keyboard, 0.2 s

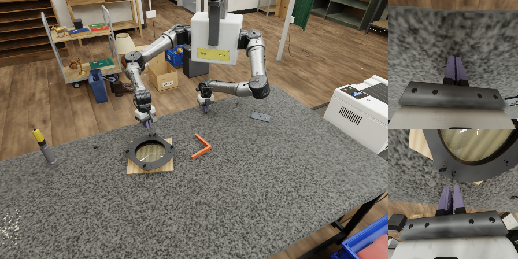R -249 829 1017, 0 100 0, -69 0 -72, 7. L 75 926 1299, 0 100 -1, 95 0 30, 1. Base. Camera 942, 0 65 76, 100 0 0

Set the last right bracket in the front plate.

R> z2 L> r10 z4
